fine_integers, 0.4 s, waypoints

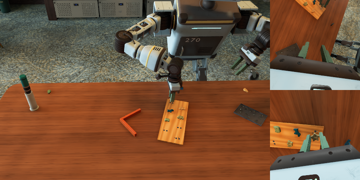R 465 -219 48, 0 0 -100, -100 -4 0, 29. L 447 102 215, 0 -50 -86, -98 -15 9, 40. Base. Camera 1445 -440 893, -78 1 -63, 2 100 0
46536,-21880,4770,-22677,21714,-38,2900,44686,10168,21499,20702,-17331,4692,4025,0,0,0

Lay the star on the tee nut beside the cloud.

46509,-21899,4413,-22691,21712,-56,2212,44685,10185,21504,20700,-17323,4689,4025,2,3,0
